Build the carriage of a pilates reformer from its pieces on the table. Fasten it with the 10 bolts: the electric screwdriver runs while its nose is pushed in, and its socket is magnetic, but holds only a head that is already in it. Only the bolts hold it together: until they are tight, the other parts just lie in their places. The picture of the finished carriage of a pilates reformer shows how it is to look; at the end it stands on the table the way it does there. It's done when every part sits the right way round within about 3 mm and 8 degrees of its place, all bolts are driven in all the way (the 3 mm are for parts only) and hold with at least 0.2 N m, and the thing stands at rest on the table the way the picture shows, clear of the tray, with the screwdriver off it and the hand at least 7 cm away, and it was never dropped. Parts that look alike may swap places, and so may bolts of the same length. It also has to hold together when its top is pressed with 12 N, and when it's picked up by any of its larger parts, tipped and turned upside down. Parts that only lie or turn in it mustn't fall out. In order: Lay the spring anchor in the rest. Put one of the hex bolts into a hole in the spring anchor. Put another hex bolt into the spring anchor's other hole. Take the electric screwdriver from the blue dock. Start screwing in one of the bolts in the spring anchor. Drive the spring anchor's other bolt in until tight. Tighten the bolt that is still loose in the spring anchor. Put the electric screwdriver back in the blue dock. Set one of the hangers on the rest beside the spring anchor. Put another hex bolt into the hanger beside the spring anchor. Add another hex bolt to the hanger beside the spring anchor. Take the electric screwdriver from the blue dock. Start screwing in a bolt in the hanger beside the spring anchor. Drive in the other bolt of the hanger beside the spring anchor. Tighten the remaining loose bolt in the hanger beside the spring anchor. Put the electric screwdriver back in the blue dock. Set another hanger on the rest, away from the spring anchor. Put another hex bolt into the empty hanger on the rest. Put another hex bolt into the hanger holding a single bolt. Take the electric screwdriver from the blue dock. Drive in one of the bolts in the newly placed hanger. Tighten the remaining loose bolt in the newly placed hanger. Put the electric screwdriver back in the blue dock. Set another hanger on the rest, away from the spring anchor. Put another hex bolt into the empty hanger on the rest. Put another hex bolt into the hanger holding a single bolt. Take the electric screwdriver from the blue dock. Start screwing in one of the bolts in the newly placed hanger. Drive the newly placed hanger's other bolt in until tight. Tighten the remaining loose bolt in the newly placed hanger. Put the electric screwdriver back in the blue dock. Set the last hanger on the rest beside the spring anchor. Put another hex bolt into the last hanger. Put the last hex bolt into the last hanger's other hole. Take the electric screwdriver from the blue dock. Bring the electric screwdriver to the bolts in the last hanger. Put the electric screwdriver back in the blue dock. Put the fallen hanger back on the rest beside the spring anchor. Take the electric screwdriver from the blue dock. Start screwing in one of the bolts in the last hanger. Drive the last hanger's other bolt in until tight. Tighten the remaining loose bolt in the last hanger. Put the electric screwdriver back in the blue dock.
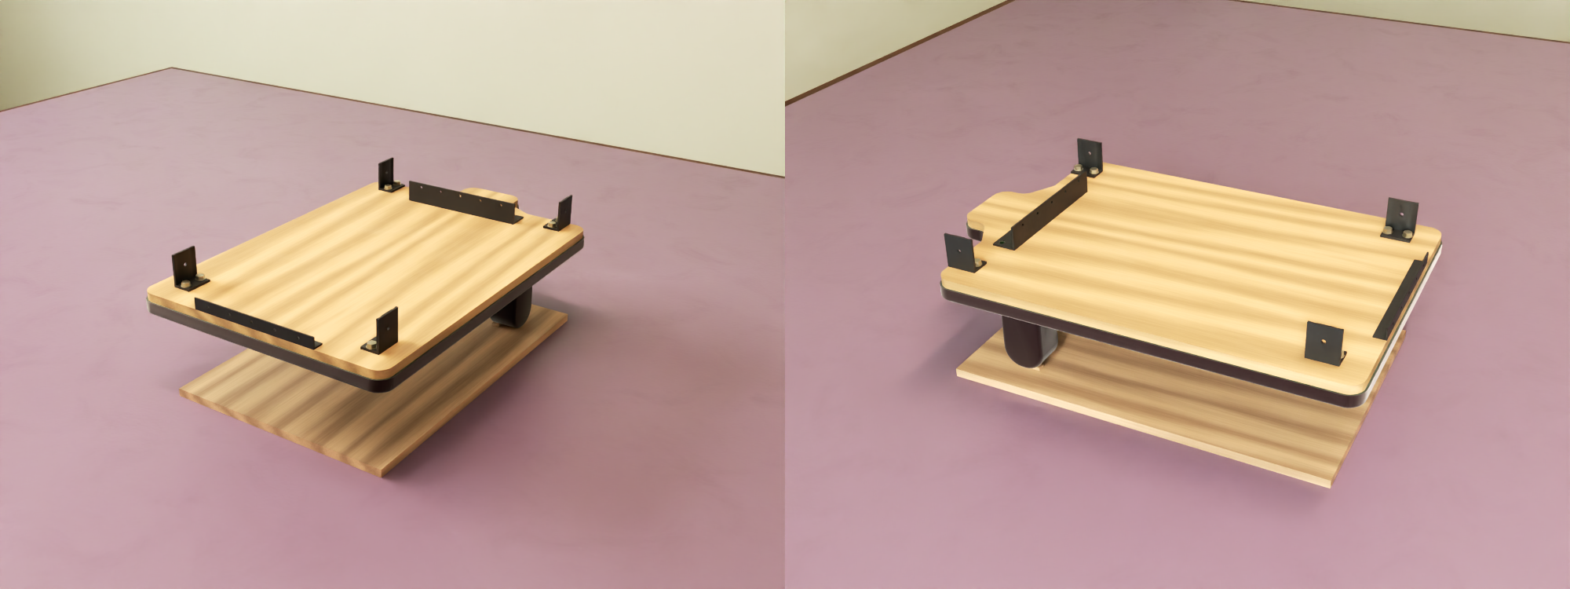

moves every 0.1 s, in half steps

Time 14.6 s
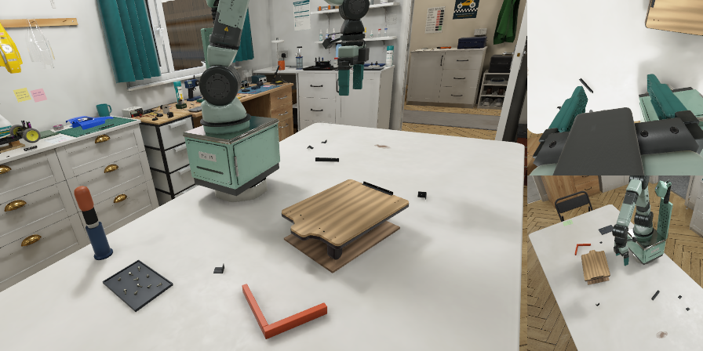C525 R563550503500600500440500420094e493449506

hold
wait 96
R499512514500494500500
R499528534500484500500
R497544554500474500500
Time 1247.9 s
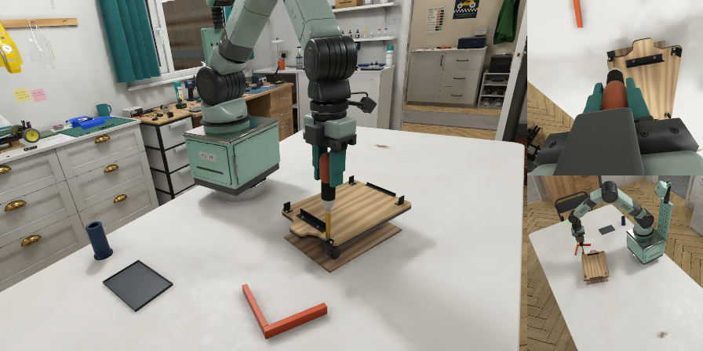C525 R525574399499600500446500584034e507468463

hold
hold
hold
hold
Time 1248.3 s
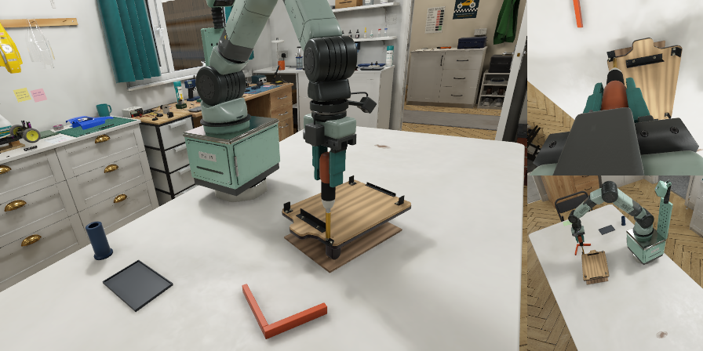C525 R525574399499600500446500584034e507468463

R500498500
R498496500
R498496498500496498500
R498496498
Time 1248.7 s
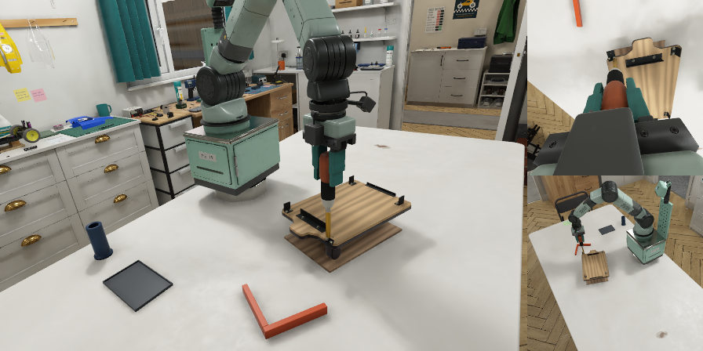C525 R525573399500600500445500583034e507467463

R500496500500498500500
R500496500
R500496500500502500500
R500496500500504500500
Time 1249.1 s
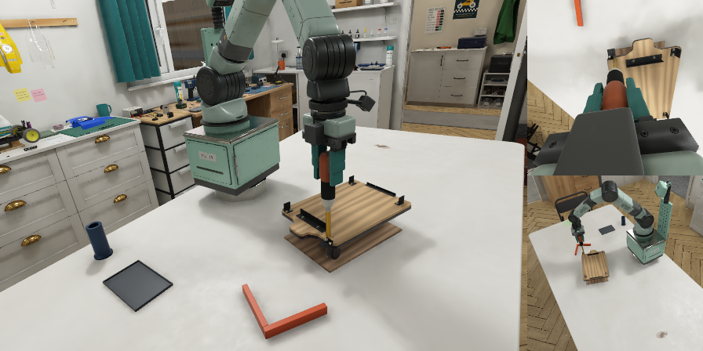C525 R525573399500600500444500583034e507467463

hold
R500498498
hold
hold
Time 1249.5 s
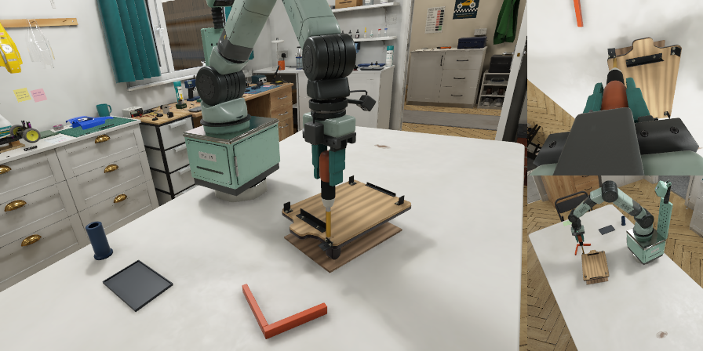C525 R525573399500600500445500584034e507467463

hold
hold
hold
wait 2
R500496500
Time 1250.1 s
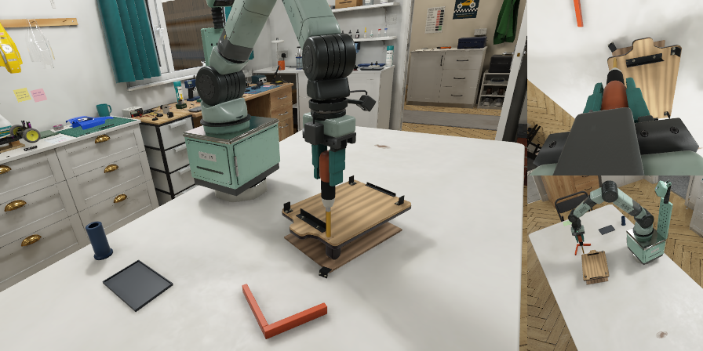C525 R525573399500600500445500584034e507467463

R500490500
R498488500500494500500
R496492500500482500500
R494498499500474500500
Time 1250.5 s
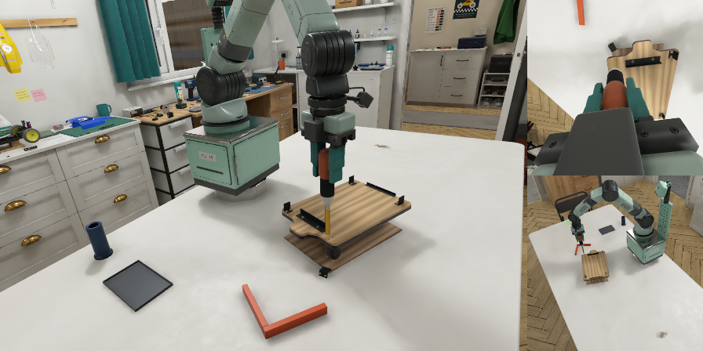C525 R525571399500600500439500579034e506467464

R492498499500470500500
R492498501500468500500
R492498501498468500500
R496500502500474500500
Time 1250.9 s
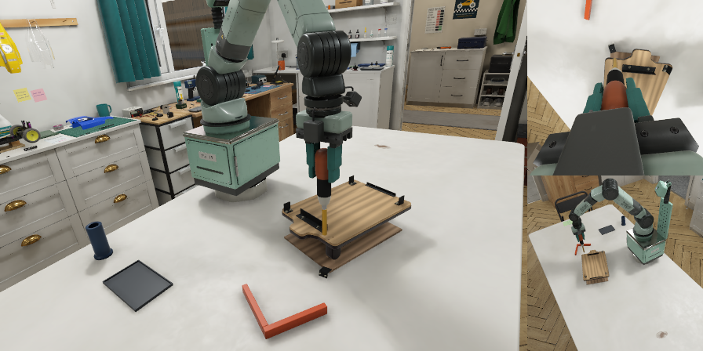C525 R523571399500600500424500565034e503465463

R498498500500486500500
hold
R500498500
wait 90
R500484500
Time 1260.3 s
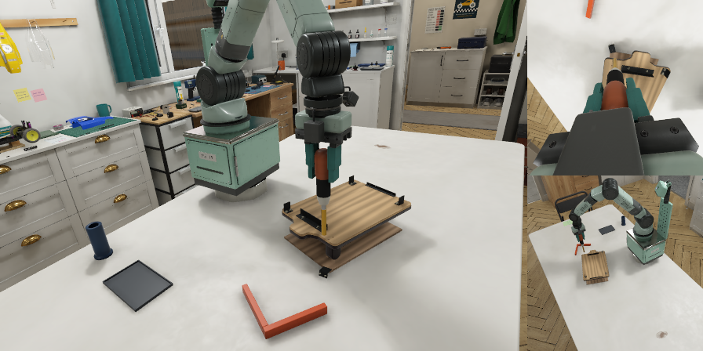C525 R523571399500600500420500560034e503465463

R498468500
R478466504500502500500
R449476509500504500500
R422484515500506500500
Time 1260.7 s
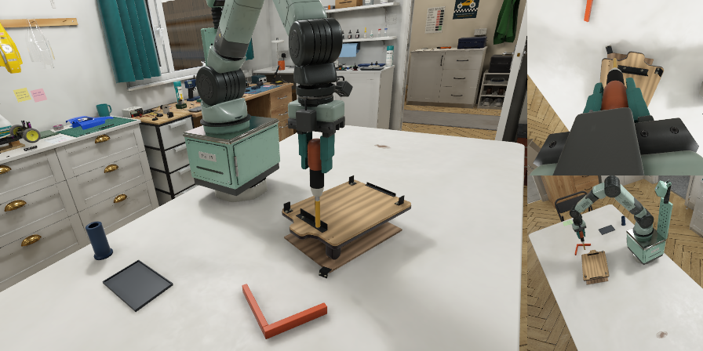C525 R518566400500600500421501562034e499462465

R406488517500506502500
R394492520500508502500
R391494522502508500500
R391494522502508500500
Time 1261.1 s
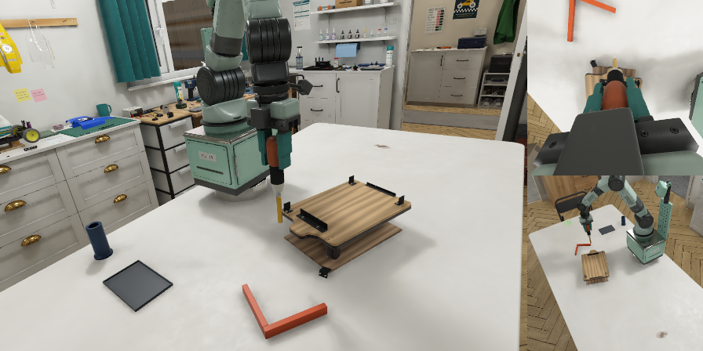C525 R497564405500600500424500565034e489456469

R391494522500508500500
R394494520500506500500
R390494520500506500500
R390494518500508502500
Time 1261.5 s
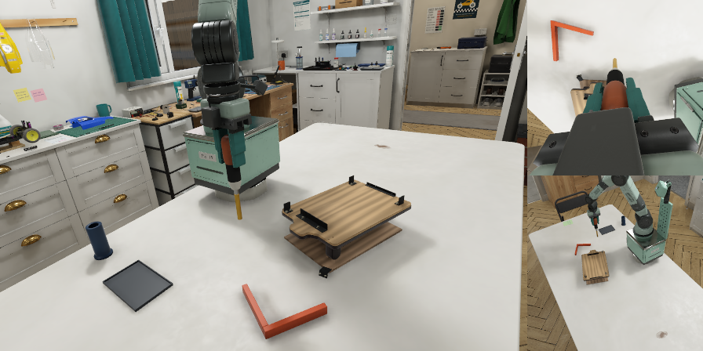C525 R474563409501600500428501569034e479452472

R394494520500508502500
R391494522502508500500
R391494522500508500500
R391496522500508500500
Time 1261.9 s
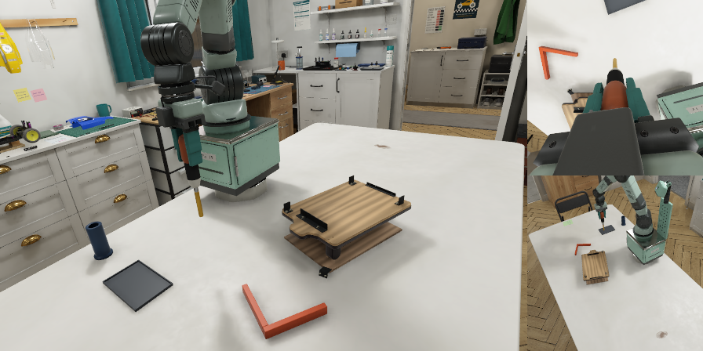C525 R454563413500600500432500573034e471451473

R391498522500508502500
R392498520500506502500
R392498520500506500500
R394498520500508500500
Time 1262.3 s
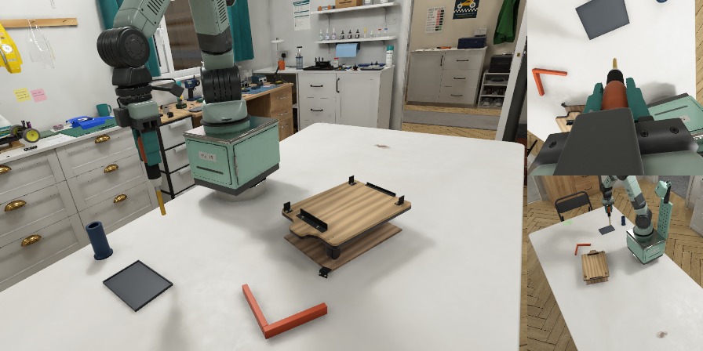C525 R428562419500600499436501577034e463451471

R396500520500508502500
R396502520500508502500
R395502522502508500500
R395504522502508500500
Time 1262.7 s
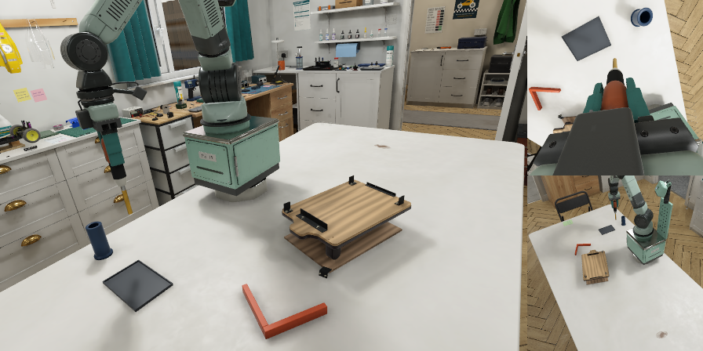C525 R406563424500600500440500580034e455454466

R392504520500508500500
R400506519500506500500
R410508517500506502500
R434512514
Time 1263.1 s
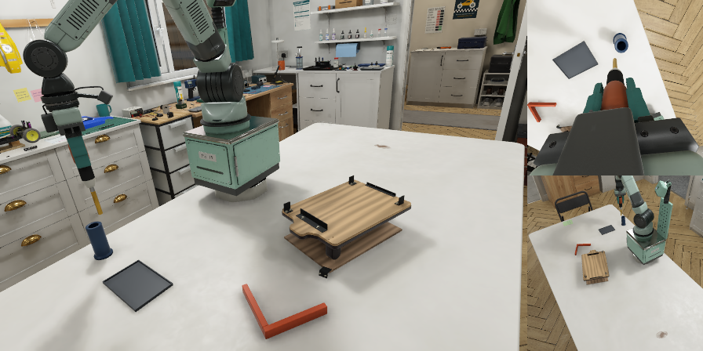C525 R385564428500600500444500583034e444459460

R457516510500504502500
R477528506500502500500
R492542501
R498556500
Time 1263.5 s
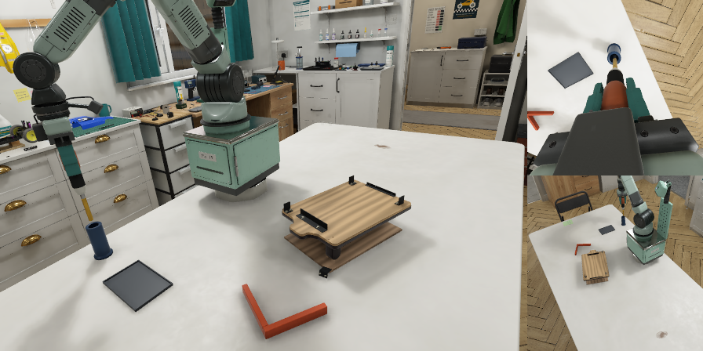C525 R379571430500600500446500584034e439463457

R500562498
R500562500
R500552500
R500542500
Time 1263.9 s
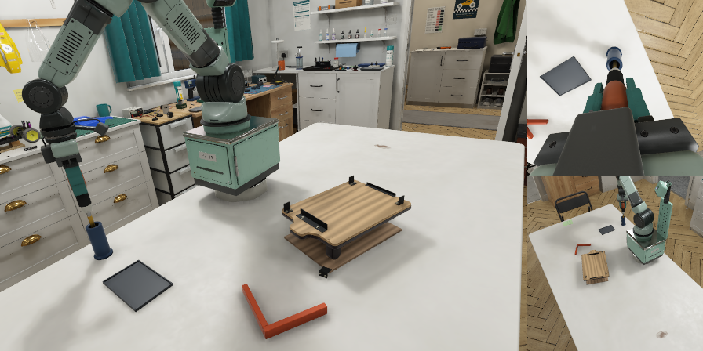C525 R379584430500600500446500584034e434469452

R502532500
R502518500
hold
hold
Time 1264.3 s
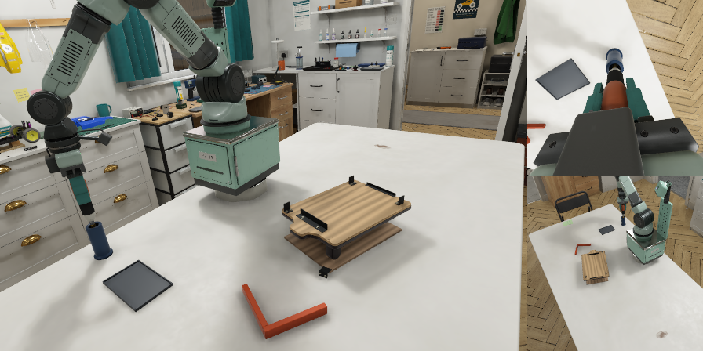C525 R379588429500600500446500584034e432471450

R500498500
hold
R500500500
R500508500
R502520500
R502524500
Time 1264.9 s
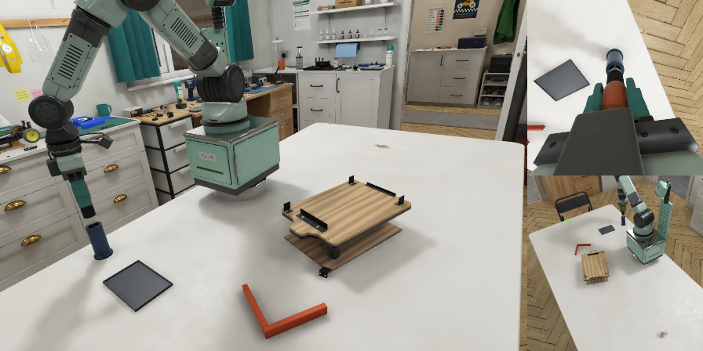C525 R379591429500600500446500584034e431472449

R502520500
R500516500
R500512500
R500508500
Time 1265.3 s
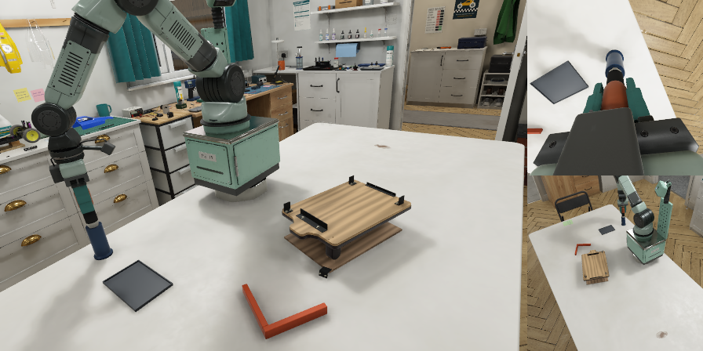C525 R379595429500600500446500584034e430474448

R500506500500500500528
hold
hold
hold
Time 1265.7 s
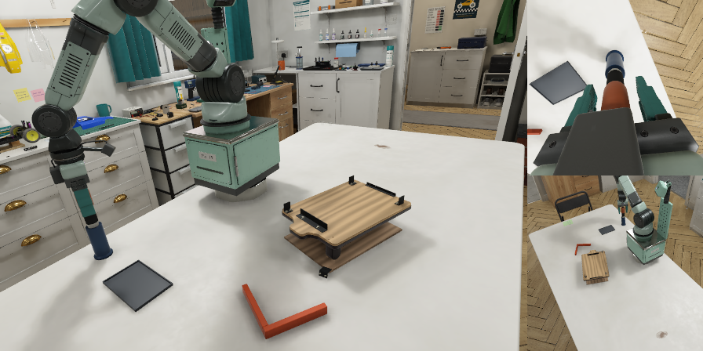C525 R379595429500600500446500584062e429474448

hold
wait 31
R500496500
R500480500
R500460500
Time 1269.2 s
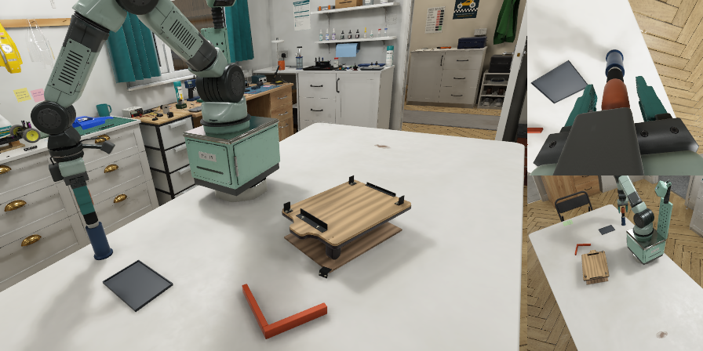C525 R379592430500600500446500584062e430474449

R500436500
R500422498500498500500
R513430495498492500500
R527450493498482502470
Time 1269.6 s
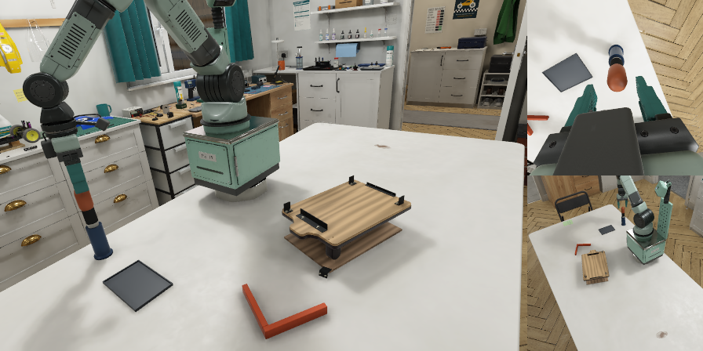C525 R381578429500600499442501582062e436466454

R539472490498472504500
R548482486498466504500
R555490487498462504500
R553496489496460504500
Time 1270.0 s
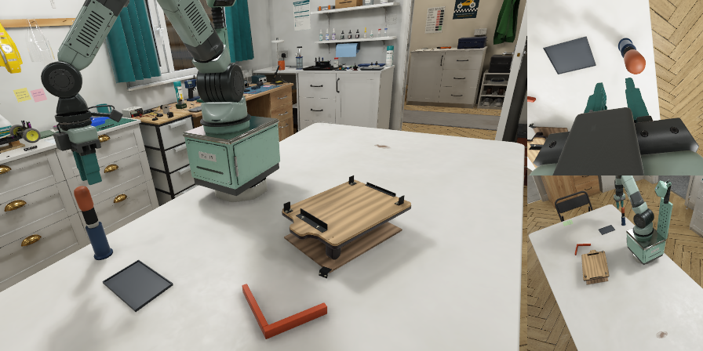C525 R391575426497600497424500565032e443460459

R555502487496460502500
R554504485496462502500
R556506485496462502500
R554506485496462502500
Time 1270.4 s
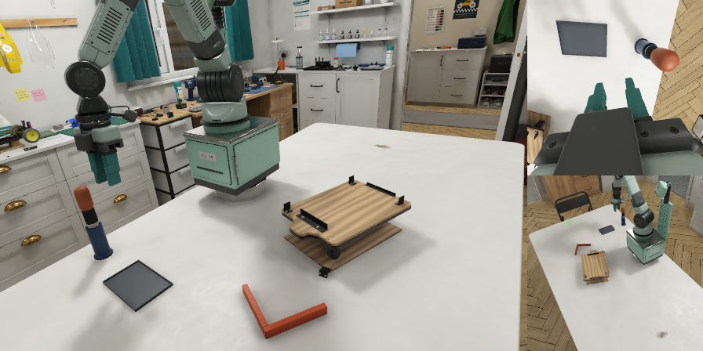C525 R403576423497600492409500540032e446457463

R554508485494462501500
R554508485494464501500
R553508487494462501500
R553508487496462502500
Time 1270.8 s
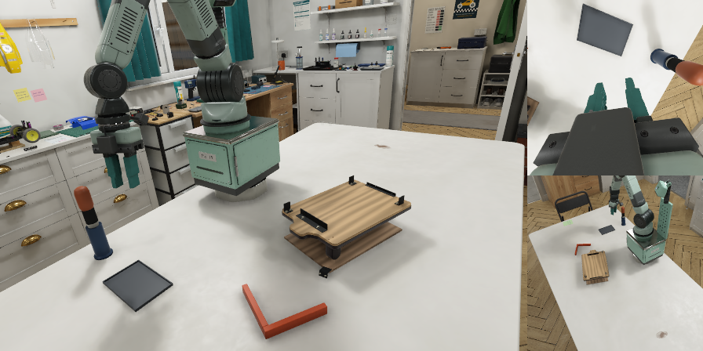C525 R414577420498599488401500514032e448455465

R553510487494462499500
R553512487494462499500
R551512489494462499500
R555514489496462500500
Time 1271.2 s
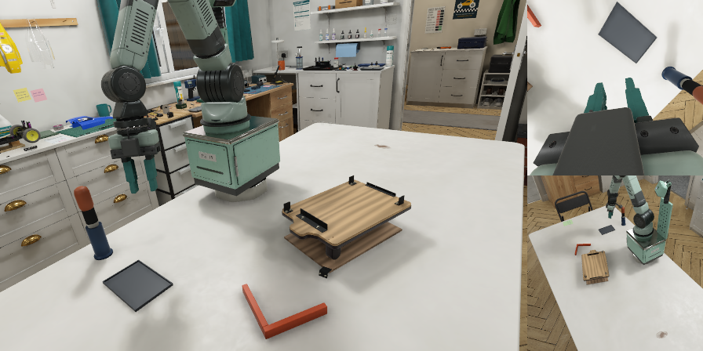C525 R425580417502599484401500486032e448455466

R555514487496462498500
R556514485494462497500
R554512485494462497500
R554512485494462497500
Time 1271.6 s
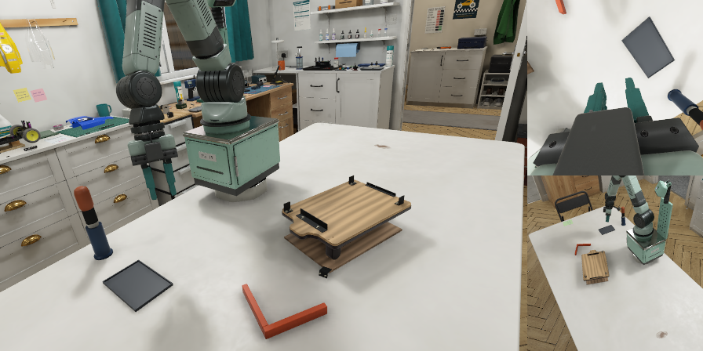C525 R437583414508598482409500459032e447456465

R554514485494460497500
R554516485496460498500
R553516487496462496500
R555516489496462496500
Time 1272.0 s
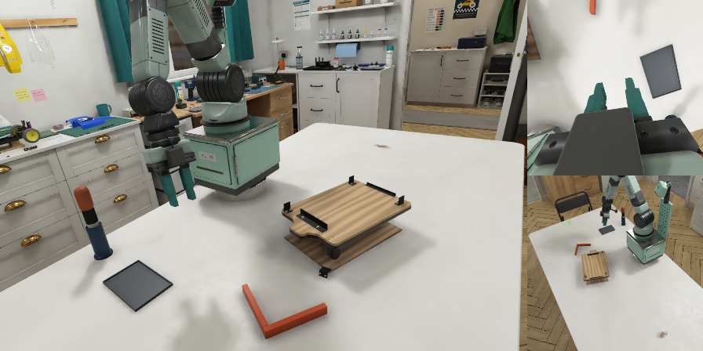C525 R448586411515597482424500435032e444458462

R555516489496462496500
R553516487496462496500
R555516487497462494500
R553516489497462494500
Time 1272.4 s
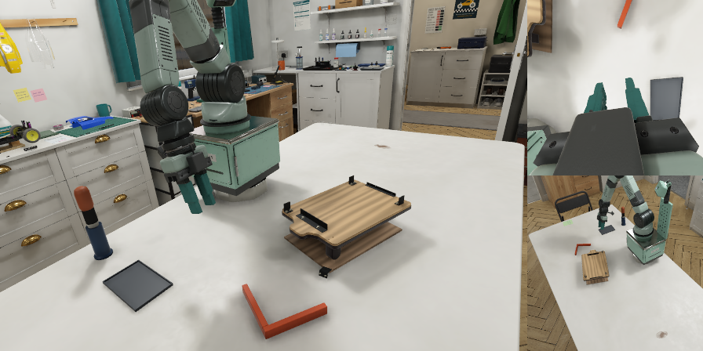C525 R458589408522596485442500418032e442461458

R553516487496462496500
R553516487496462496500
R553516487499462494500
R553518487499462494500
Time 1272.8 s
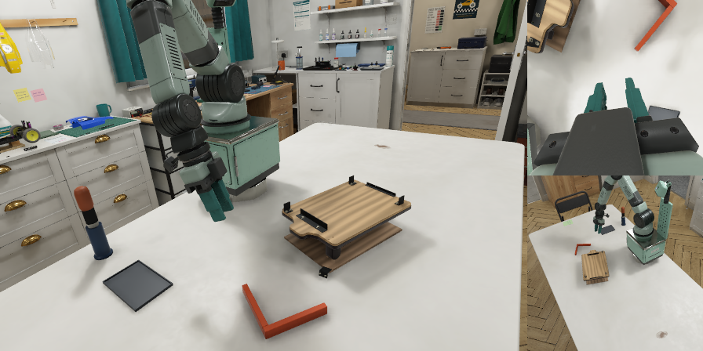C525 R469593405529595490467500405032e441466451

R555518487499462494500
R557518489499462494500
R557518489499462494500
R555518489498462496500
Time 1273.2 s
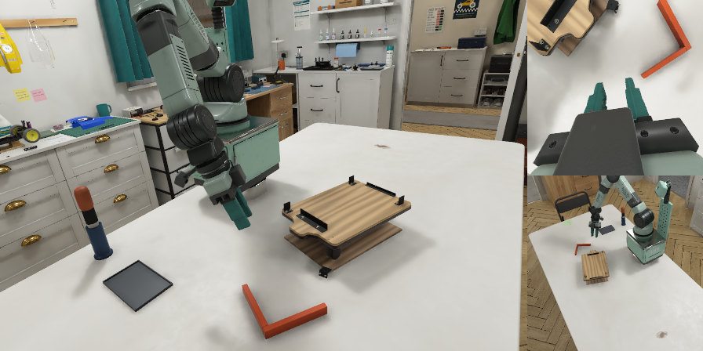C525 R481596403535594498495500400032e442473444

R555520487501462494500
R556520485501462494500
R556520485501462494500
R557520487501462494500
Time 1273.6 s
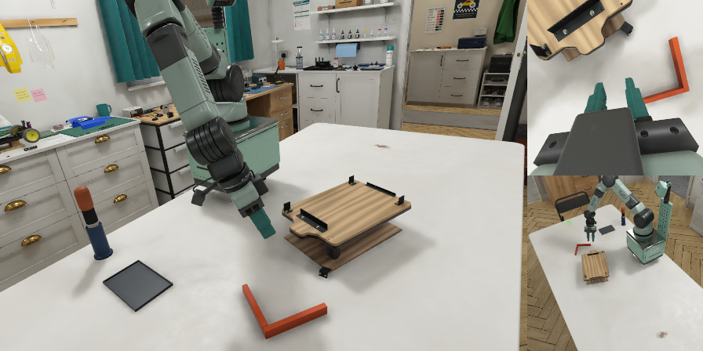C525 R494601399538592510526500404032e445481436

R557520489503462494500
R553518489502462496500
R553518487502462496500
R554520485503462494500
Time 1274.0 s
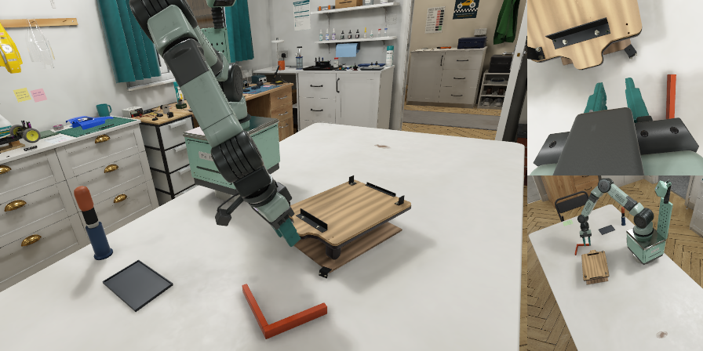C525 R506605397536591522552500415032e451490429

R556522485503462494500
R555522487502462496500
R553522491502464496500
R545522490502470496500
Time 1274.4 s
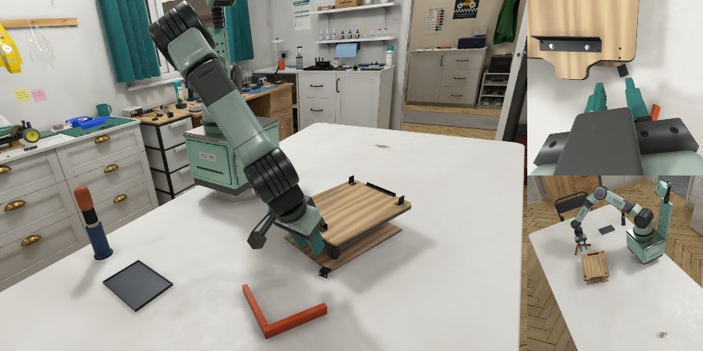C525 R517610394532589533573500431032e459501422

R533520493502478498500
R523516494502484498500
R510508497
R504502498500498500500
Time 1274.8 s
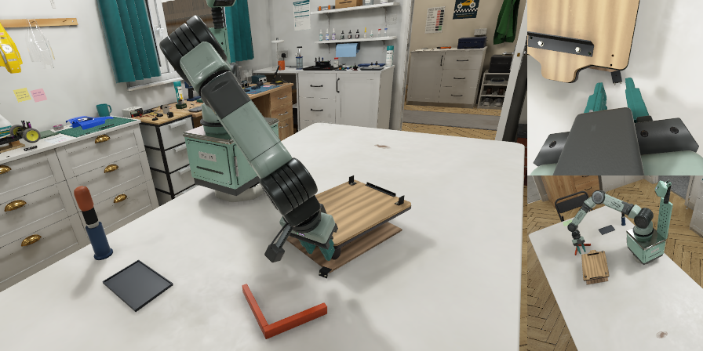C525 R521612393529588537579500439032e464508419

R502500500
hold
hold
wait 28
R500504500500500500496
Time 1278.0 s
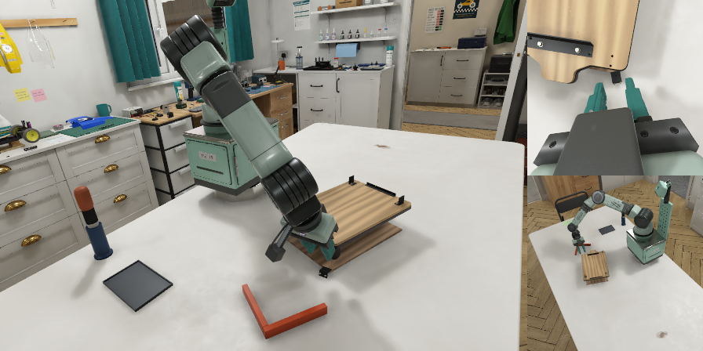C525 R521612393529588537579500439032e465508420

R503516506498498502500
R507530511498496502500
R509538515498496502500
R509542513496496502500
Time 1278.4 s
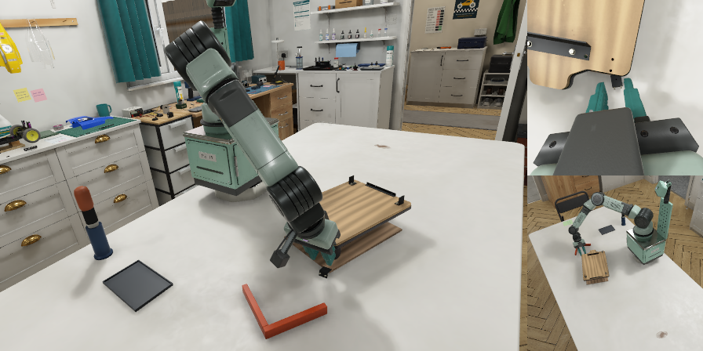C525 R522617395527589537580500440028e466511419

R509538513
R507530511498498502500
R505522509
R503514506
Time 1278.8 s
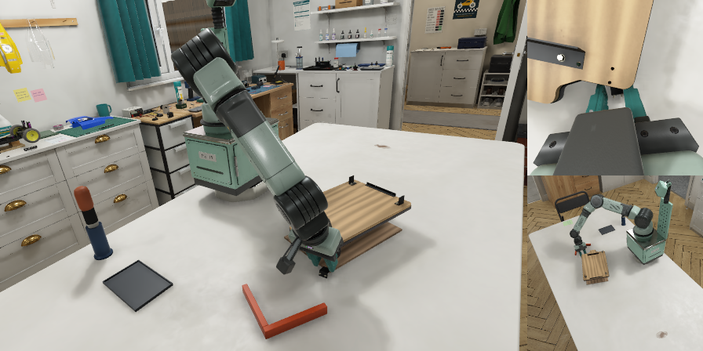C525 R524624397526590536581500442028e469514418

hold
R500502500
hold
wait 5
R502504502
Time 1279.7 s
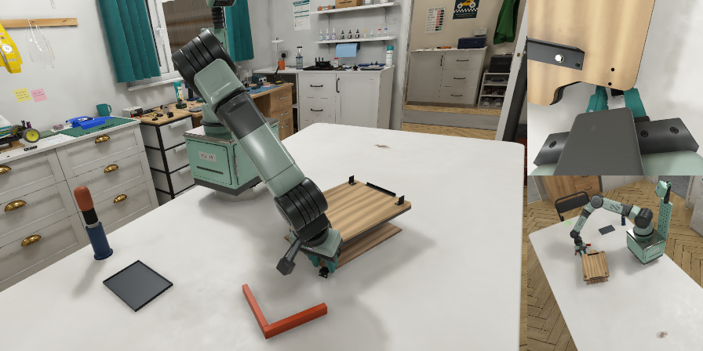C525 R524625397526590536581500442028e469514418

R504510504
R503512506
R504510504
R502508502
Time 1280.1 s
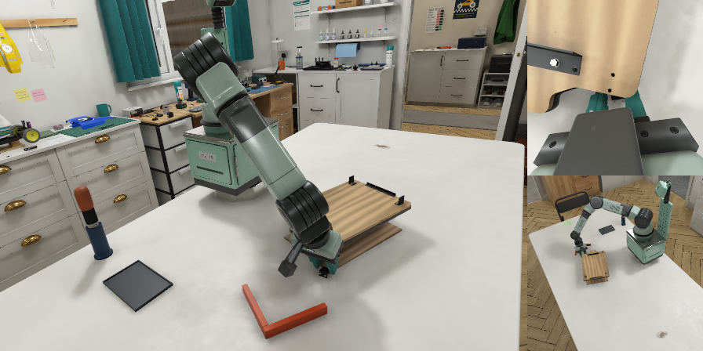C525 R525627398526590536581500442028e470516418

R502506502
hold
R500502502500500500472
R500500500
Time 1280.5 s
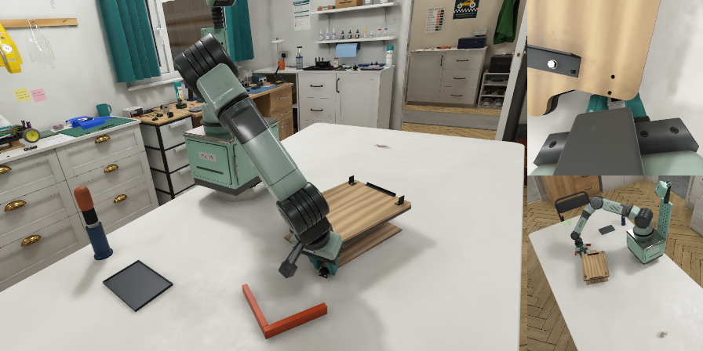C525 R525628399526590536581500442024e470516418

hold
hold
hold
hold
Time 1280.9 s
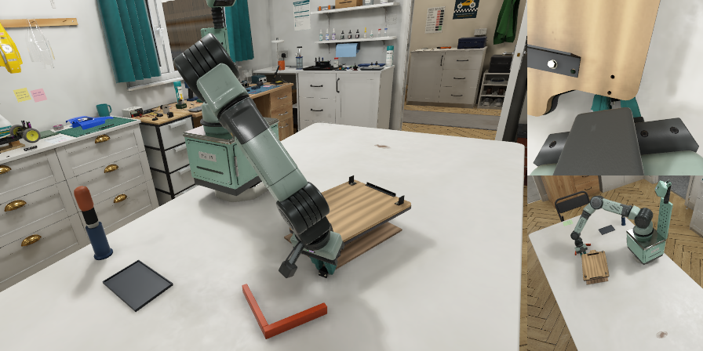C525 R525628399526590536581500442019e470516418

hold
hold
hold
Re492506499
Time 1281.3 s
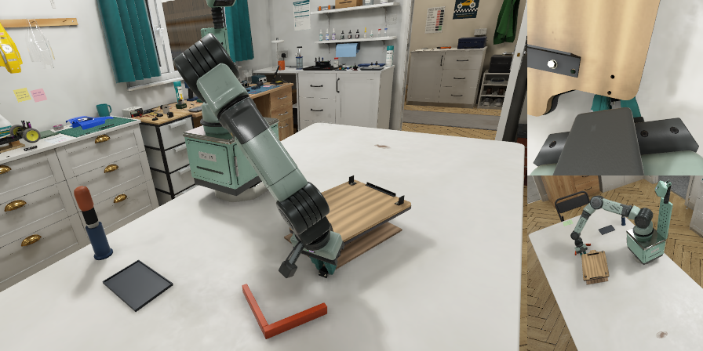C525 R525628399526590536581500442019e470516418

hold
hold
hold
hold
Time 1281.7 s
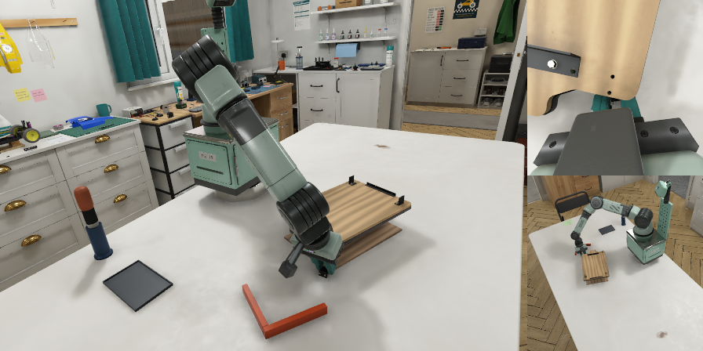C525 R525628399526590536581500442019e469517417

hold
hold
hold
hold
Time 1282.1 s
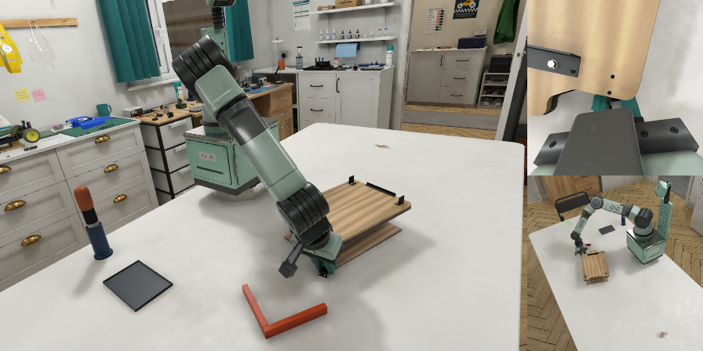C525 R525628399526590536581500442019e469517417

hold
hold
hold
hold
hold
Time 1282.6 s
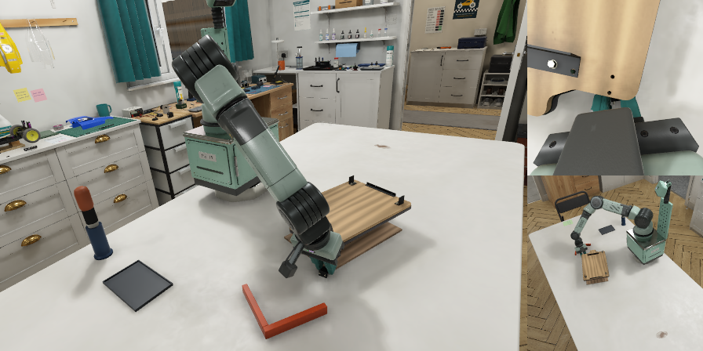C525 R525628399526590536581500442019e469517417

hold
hold
hold
hold
